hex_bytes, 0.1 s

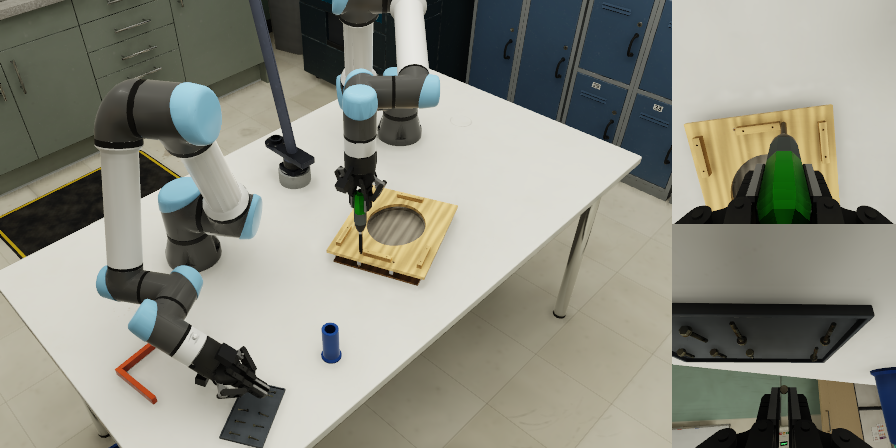R -202 1146 811, 79 58 -20, 25 0 97, 6. L 31 982 1233, 0 100 -1, -85 0 52, 30. Camera 1202, -2 65 76, 100 3 0

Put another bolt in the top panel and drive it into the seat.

7768677F080689D7FEFF08027FE805800800800C8D
